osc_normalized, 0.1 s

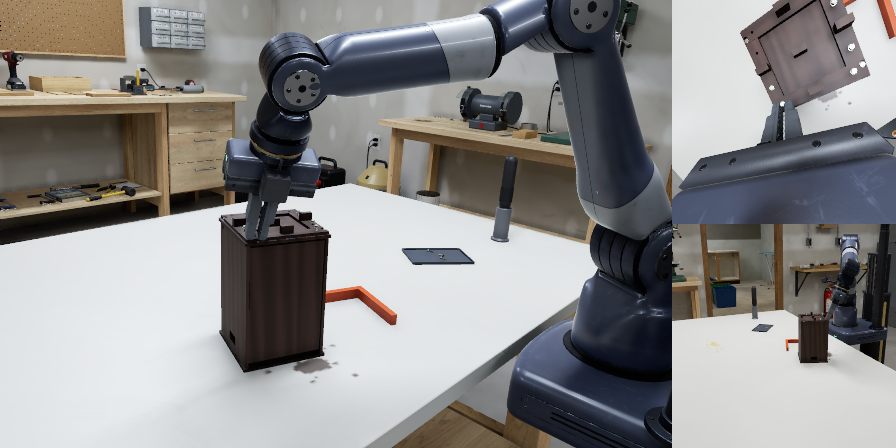R 427 419 214, 39 -10 -92, -48 -87 -11, 6. Base. Camera -118 867 436, 64 -71 -29, -73 -68 6

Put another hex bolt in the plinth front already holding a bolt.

[0.000, 0.000, 0.000, -0.002, 0.000, -0.006, 0.62, 0.000, 0.000, 0.000]
